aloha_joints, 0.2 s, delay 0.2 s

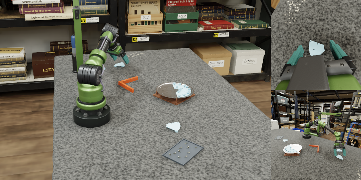R joints -62 65 30 57 -83 56 58, 245 632 802, 46 36 -81, 62 -79 0, 94. Camera -90 -1337 1534, 19 88 -43, 98 -21 1
[-1.079, 1.128, 0.521, 0.988, -1.442, 0.970, 1.010, 1.00]

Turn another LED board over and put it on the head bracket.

[-1.071, 1.131, 0.531, 0.997, -1.454, 0.962, 1.018, 0.99]
